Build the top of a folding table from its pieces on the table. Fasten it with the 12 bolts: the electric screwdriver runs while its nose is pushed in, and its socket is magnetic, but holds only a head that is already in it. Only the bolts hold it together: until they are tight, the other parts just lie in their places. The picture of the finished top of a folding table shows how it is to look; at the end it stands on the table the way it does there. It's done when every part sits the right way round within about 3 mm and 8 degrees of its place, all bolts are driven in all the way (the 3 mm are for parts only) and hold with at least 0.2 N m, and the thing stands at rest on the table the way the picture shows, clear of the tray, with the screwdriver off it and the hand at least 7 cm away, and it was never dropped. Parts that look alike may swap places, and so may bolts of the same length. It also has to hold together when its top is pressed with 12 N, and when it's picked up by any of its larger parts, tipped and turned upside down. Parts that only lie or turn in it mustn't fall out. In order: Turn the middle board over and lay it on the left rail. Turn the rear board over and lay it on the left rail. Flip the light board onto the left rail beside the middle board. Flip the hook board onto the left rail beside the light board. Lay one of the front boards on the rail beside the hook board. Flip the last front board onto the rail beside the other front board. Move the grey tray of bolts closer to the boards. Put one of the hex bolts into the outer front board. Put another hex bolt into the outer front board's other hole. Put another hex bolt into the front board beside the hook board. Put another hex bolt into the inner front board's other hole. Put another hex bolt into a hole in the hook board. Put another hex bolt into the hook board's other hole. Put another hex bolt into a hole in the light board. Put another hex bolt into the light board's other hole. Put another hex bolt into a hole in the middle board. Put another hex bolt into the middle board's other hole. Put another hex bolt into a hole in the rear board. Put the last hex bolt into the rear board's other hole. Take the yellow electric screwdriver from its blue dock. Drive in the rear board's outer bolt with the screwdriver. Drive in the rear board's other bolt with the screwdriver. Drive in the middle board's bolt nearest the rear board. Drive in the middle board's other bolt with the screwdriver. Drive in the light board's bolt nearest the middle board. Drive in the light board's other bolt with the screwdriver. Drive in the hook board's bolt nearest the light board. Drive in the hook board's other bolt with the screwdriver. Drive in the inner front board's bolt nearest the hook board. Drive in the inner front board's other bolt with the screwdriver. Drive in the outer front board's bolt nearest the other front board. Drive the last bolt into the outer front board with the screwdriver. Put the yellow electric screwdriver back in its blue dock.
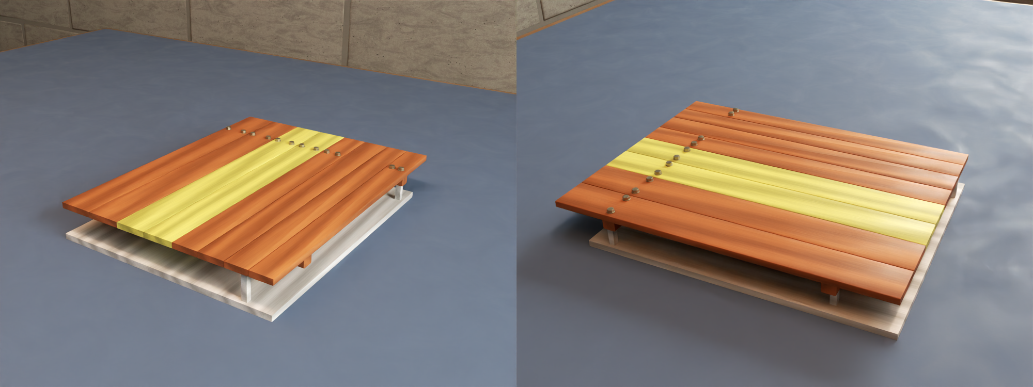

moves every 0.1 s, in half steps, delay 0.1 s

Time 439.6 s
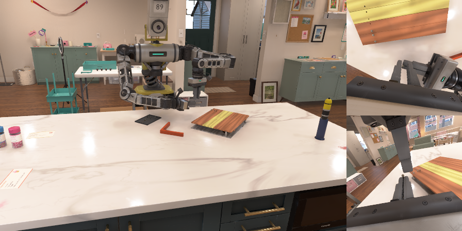C521 R537622626581515557557500418002e431613633 L538615622500600500418500442015e593563669

hold
hold
R500500500
hold
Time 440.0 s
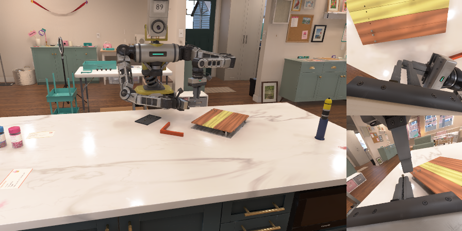C521 R537623626581515557557500418002e431613633 L538615622500600500418500442015e593563669

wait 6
L499502501
L497508505
L495514510
L497518511
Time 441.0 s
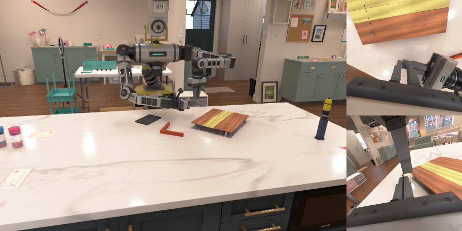C521 R537623626581515557557500418002e431613633 L538616623500600500418500442015e593563669

L497518508
L498516504
L499510501
L500504500500502500500
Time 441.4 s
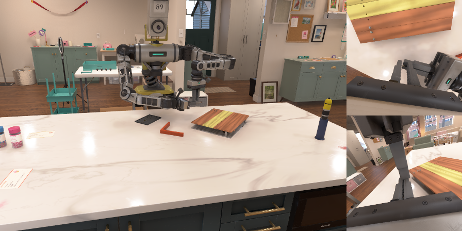C521 R537623626581515557557500418002e431613633 L537619625500600500418500442015e593565670

hold
L500502500500500500495
hold
hold
